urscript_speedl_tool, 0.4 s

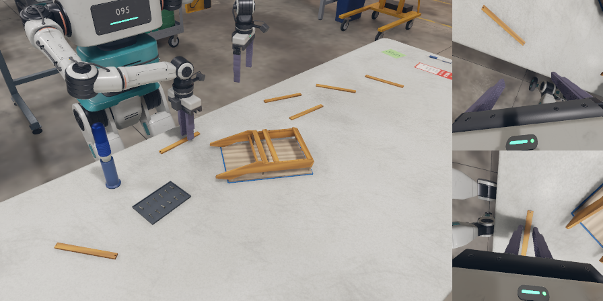R -143 785 1056, 0 100 -1, 67 0 -74, 28. L 66 687 1348, 0 100 0, -38 0 -93, 128. Base. Camera 809, 0 63 77, 100 0 0

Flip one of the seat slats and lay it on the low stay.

speedl(in_tool([0.004, 0.002, 0.023, 0.00, 0.00, 0.00]), a=5) # right
rq_move(199) # right
speedl(in_tool([0.000, 0.000, 0.000, 0.00, 0.00, 0.00]), a=5) # left
rq_move(0) # left
set_base([0.000, 0.000, 0.000])
